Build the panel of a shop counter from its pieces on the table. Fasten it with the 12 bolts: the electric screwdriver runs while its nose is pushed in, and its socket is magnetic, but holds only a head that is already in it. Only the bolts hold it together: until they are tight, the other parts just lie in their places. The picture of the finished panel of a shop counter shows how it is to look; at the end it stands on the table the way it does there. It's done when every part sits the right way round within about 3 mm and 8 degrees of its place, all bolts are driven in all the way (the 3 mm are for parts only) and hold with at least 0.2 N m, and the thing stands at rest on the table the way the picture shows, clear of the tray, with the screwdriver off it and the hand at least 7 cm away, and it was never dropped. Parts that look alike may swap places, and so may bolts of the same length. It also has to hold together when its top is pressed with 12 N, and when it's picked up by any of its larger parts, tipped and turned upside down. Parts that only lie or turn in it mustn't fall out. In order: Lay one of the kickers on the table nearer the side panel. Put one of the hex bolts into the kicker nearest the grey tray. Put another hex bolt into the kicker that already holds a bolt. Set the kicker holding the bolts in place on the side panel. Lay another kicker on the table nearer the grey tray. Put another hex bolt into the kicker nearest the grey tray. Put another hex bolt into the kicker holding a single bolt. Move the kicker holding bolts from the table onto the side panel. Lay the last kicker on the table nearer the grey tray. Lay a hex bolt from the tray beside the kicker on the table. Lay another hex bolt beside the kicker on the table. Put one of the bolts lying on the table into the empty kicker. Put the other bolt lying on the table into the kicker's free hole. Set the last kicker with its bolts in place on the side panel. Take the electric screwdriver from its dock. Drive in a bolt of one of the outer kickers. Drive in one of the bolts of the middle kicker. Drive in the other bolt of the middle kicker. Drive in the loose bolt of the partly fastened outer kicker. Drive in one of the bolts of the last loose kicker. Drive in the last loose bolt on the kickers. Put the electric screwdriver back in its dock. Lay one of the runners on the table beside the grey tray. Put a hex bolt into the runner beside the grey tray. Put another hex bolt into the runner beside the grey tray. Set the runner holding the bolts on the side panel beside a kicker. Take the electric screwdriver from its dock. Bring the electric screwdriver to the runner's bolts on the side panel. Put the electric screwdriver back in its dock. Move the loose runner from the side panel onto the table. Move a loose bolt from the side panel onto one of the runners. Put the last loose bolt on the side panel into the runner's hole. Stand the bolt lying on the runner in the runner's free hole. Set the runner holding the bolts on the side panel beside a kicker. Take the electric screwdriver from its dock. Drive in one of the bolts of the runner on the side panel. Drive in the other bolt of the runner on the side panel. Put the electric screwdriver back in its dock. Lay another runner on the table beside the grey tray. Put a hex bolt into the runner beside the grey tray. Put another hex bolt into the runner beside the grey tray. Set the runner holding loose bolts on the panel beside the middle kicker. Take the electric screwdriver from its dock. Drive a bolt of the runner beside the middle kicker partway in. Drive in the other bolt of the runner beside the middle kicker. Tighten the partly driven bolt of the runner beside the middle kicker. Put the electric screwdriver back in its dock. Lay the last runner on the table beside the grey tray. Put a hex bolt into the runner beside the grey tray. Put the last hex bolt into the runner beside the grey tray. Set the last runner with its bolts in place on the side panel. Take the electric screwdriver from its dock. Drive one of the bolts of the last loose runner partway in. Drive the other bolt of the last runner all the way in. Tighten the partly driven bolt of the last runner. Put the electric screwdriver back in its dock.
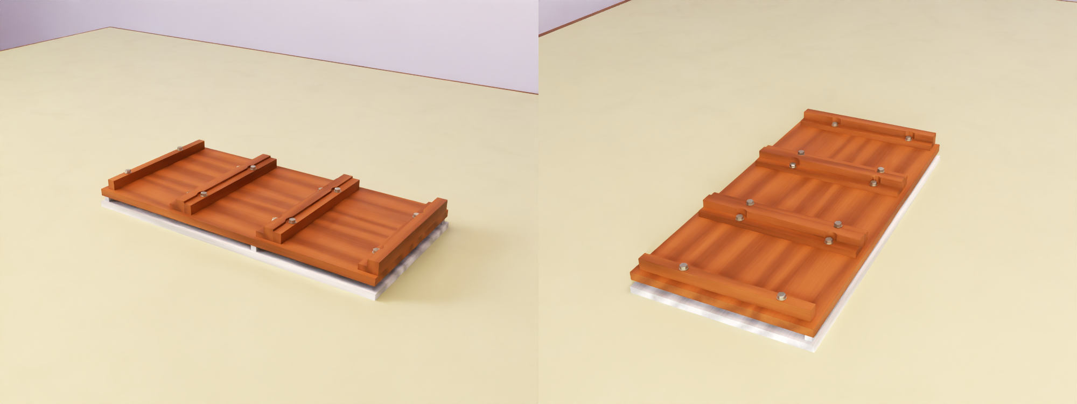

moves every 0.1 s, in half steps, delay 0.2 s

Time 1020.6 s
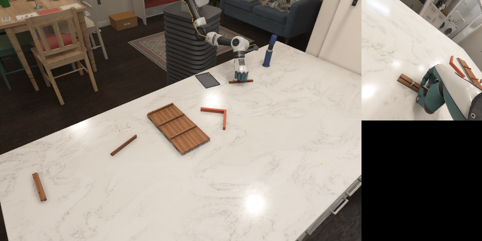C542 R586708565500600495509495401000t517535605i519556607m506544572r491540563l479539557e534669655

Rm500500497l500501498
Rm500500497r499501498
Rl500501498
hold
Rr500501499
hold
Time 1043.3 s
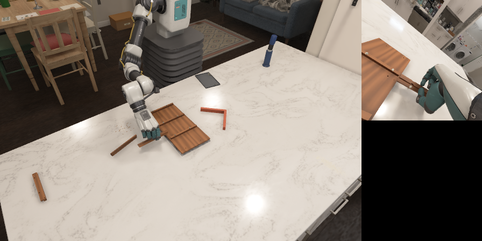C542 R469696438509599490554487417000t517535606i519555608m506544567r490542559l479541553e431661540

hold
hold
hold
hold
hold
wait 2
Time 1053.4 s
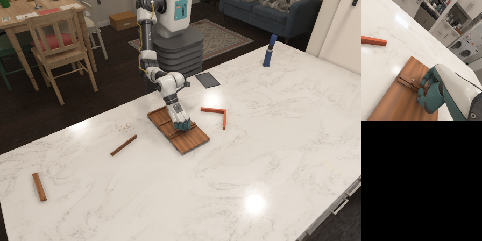C542 R500701457502600497554496416000t518535607i519555608m506544567r490542559l479541553e455673549

R501502502503500501500
hold
hold
hold
R502500504
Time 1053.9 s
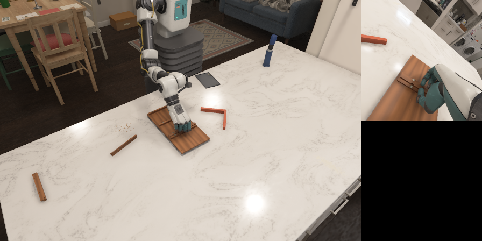C542 R500702457500600500554500416000t517535606i519555608m506544567r490542559l479541553e456672548

hold
hold
hold
hold
hold
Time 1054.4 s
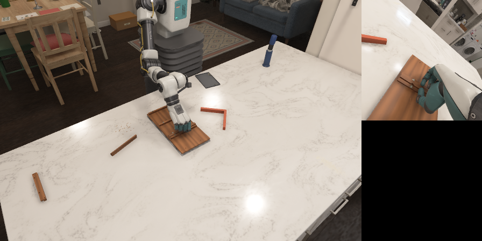C542 R500702457500600500554500416000t517535606i519555608m506544567r490542559l479541553e456672548

hold
hold
hold
hold
hold
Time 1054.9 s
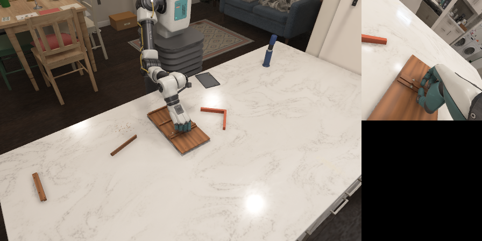C542 R500702457500600500554500416000t517535606i519555608m506544567r490542559l479541553e456672548

hold
hold
hold
hold
hold
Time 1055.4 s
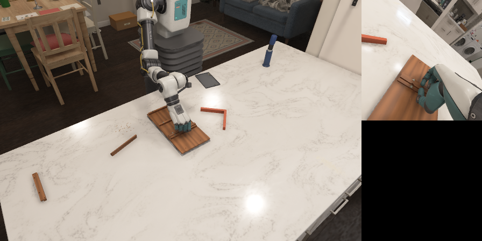C542 R500702457500600500554500416000t517535606i519555608m506544567r490542559l479541553e456672548

R501496502
hold
hold
hold
hold
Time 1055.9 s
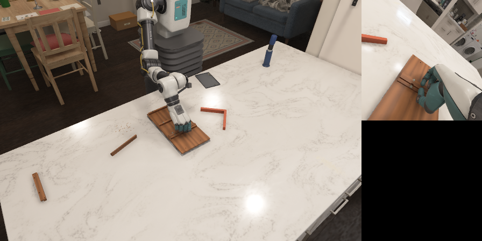C542 R500702457500600500554500416000t517535606i519555608m506544567r490542559l479541553e456673548

hold
hold
hold
hold
hold
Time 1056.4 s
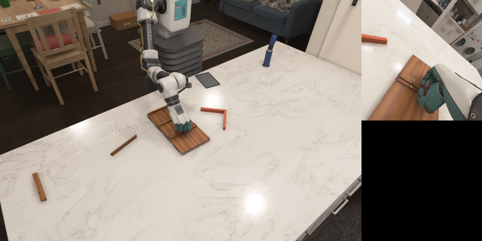C542 R500702457500600500554500416000t517535606i519555608m506544567r490542559l479541553e456673548

Rt500503498i500498499
Rt500501500i500499500
Rt500499500i500501500
Rt500498500i500502500
hold
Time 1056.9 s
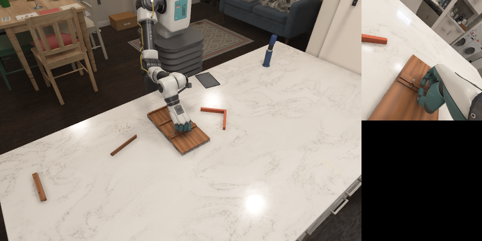C542 R500702457500600500554500416000t517535606i519555608m506544567r490542559l479541553e456673548

Rt501500500i499503500m500500502r500499502l500499502
Rt500498500i499505500m500500505r500499504l500499504
R501494502m500500506r500499505l500499504
R501492502i500504500r500500504l500499504
R501490502i500502500m500500503r500500503
